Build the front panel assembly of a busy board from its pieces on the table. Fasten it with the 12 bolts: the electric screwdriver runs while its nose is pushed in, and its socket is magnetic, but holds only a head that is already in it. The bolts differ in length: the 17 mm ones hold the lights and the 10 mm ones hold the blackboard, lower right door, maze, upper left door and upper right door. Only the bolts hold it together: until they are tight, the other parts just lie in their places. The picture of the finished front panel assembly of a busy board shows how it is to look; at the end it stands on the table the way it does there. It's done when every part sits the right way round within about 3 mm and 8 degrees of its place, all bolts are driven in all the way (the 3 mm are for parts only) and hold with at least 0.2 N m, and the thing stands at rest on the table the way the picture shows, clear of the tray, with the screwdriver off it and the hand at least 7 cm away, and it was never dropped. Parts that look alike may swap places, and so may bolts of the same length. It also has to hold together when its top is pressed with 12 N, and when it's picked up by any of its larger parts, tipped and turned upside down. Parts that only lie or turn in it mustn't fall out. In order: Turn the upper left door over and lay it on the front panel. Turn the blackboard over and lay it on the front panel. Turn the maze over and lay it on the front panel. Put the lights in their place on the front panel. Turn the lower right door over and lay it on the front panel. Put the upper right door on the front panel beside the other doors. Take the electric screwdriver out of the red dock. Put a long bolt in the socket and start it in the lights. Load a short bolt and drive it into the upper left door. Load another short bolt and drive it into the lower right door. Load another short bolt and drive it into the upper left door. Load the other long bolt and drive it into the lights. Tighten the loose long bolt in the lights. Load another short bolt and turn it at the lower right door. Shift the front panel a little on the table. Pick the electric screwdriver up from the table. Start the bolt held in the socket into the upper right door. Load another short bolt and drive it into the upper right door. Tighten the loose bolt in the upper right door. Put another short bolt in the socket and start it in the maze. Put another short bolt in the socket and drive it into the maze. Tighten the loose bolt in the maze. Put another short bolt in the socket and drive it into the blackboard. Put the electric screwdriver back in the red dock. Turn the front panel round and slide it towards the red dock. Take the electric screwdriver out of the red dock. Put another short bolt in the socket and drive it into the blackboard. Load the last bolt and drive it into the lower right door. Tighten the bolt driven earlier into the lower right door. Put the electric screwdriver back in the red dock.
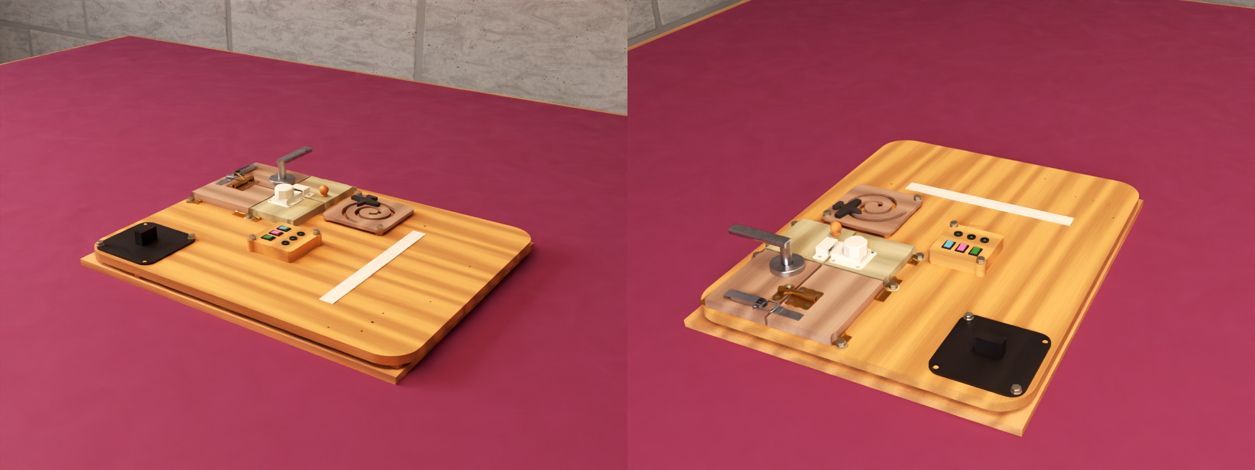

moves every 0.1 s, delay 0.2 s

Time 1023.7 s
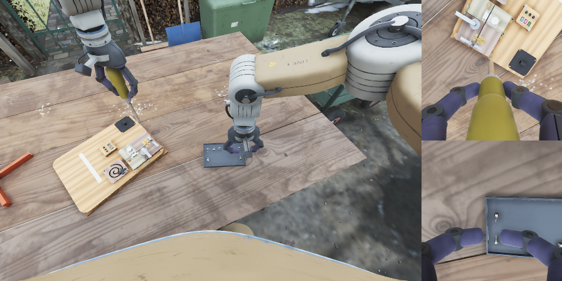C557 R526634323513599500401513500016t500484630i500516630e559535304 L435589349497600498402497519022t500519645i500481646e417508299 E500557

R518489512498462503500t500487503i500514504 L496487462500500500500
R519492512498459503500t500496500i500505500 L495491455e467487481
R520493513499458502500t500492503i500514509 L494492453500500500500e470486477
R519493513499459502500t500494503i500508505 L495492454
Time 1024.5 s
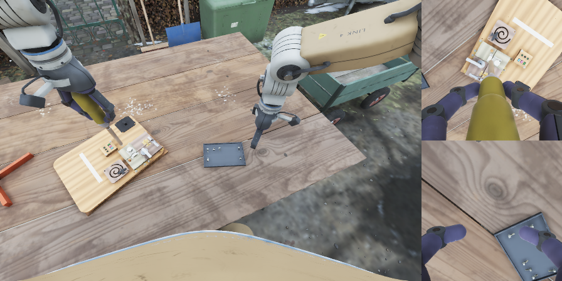C557 R539625334503600504452505413059t500463637i500539640e573523304 L431581320497600501402497520022t500519645i500481646e394496284 E500557

R518494512502461500500t500491503i500511502e516502498 L500497491
R516493512503465500500t500483501i500513500
R513497508502474500500t500473501i500525500e511505499
R508498504501484500500t500479500
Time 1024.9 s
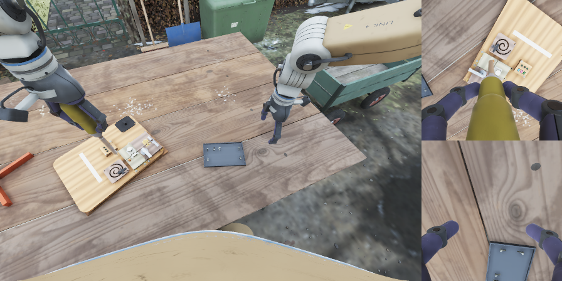C557 R548622340498600507517507402085t500450646i500551647e581523302 L430581311497600501402497520022t500519645i500481646e390495280 E500557

R503498500501492500500t500488499
Rt500496499
Rt500499500 L500498498
hold
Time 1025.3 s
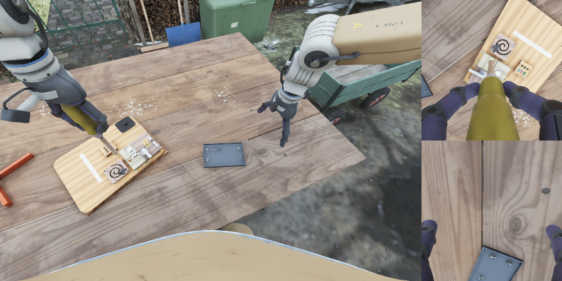C557 R550622342497600508538509408126t500425646i500574647e585524302 L430581311497600500402497520022t500519645i500481646e390495280 E500557

Rt500501500
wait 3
B499502504
R501498499 B497509516
B494519533
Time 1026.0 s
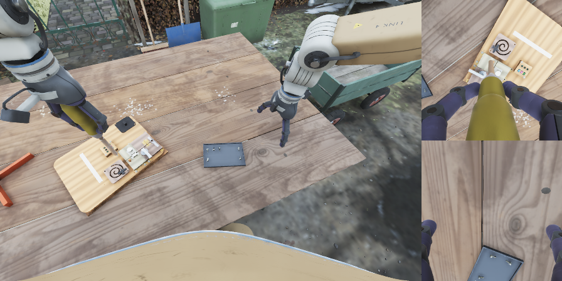C557 R550622342497600508538509408126t500425646i500574647e585524302 L430581311497600500402497520022t500519645i500481646e390495280 E500557

B491528548
B490533557
B489534561
B490531554
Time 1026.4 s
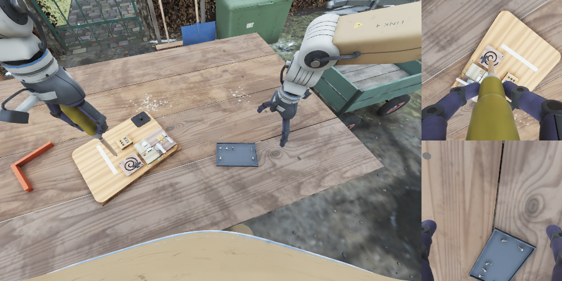C557 R549622342496600508538509408126t500425646i500574647e584523301 L429581311496600500402497520022t500519645i500481646e388495280 E500557

B492524542
R503500499 B496514525
B498508514
B499511519
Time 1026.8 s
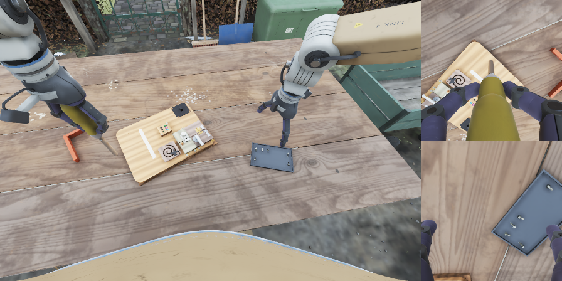C557 R551622342497600508538509408126t500425646i500574647e586524302 L430581311497600500402497520022t500519645i500481646e391495281 E500557

B499520534
B499529549
B499535558
B498535559
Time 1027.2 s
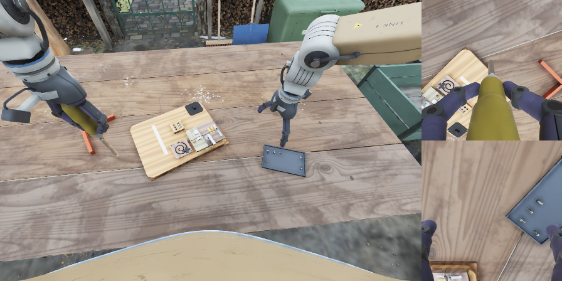C557 R550622342496600508537509408126t500425646i500574647e580524303 L429581311496600500402496520022t500519645i500481646e385495278 E500557

B498530552
B499524540
B500513521
hold
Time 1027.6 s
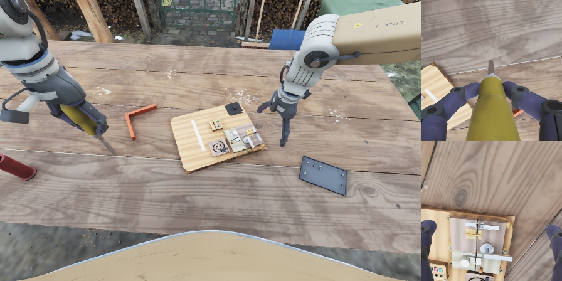C557 R550622342497600508538508408126t500425646i500574647e583524303 L430581311497600500402497520022t500519645i500481646e388495278 E500557

hold
hold
hold
hold
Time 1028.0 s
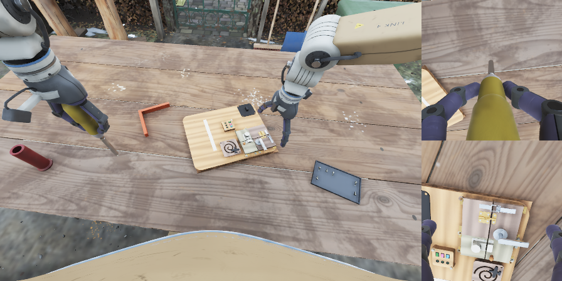C557 R551622342497600508537509408126t500425646i500574647e585524302 L430581311497600500402497520022t500519645i500481646e390495281 E500557

hold
hold
hold
hold
